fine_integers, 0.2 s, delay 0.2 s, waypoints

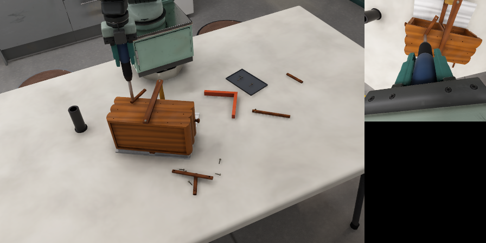R 335 -199 316, 6 -4 -100, 20 98 -3, 34. Camera 1240 -337 920, -67 22 -70, 39 92 -8
33496,-19939,31603,3084,30621,-518,3410

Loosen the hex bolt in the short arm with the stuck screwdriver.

33461,-19920,30702,2544,30769,-417,44
